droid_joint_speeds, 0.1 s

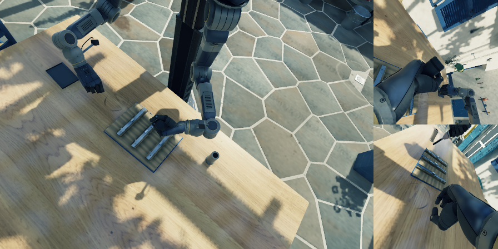R joints 52 28 -69 86 60 -80 -66, 432 -117 93, 0 0 -100, 13 99 0, 1, tips 18 35 106, 18 60 108, 6 44 74, -10 41 66, -22 40 59. L joints 45 3 0 87 84 -98 17, 410 214 240, 3 -99 11, -95 1 30, 0, tips 36 -63 103, 20 -36 71, 6 -34 70, -9 -30 66, -21 -29 64. Torso joints 660. Base. Camera 662 452 907, -42 -15 -89, -63 76 17

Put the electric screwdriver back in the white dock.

[-0.01, 0.01, 0.00, -0.01, 0.00, 0.00, 0.00, 0.99, 0.000, 0.000, 0.000, 0.000, 0.000, 0.000, 0.000, 0.000, 0.000, 0.000, 0.000, 0.000, 0.000, 0.000, 0.000, 0.28, -0.69, 0.30, 0.96, 0.32, 0.29, -0.33, 1.00, 0.000, 0.000, 0.000, 0.000, 0.000, 0.000, 0.000, 0.000, 0.000, 0.000, 0.000, 0.000, 0.000, 0.000, 0.000, 0.000, 0.000, 0.000, 0.00]
